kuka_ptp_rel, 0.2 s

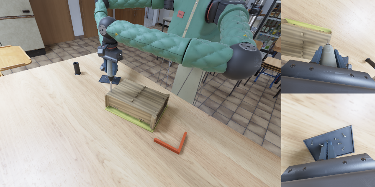R joints 85 36 -116 108 -105 64 30, 678 -116 15, 0 0 -100, 72 -69 0, 2. L joints 80 40 -84 104 82 -91 -88, 775 129 240, 1 0 -100, 47 -88 1, 37. Torso joints 729. Base. Camera 1028 725 621, -48 -61 -63, -83 55 9

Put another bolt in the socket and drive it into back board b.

R: GRIP(0.1)
L: GRIP(26.9)
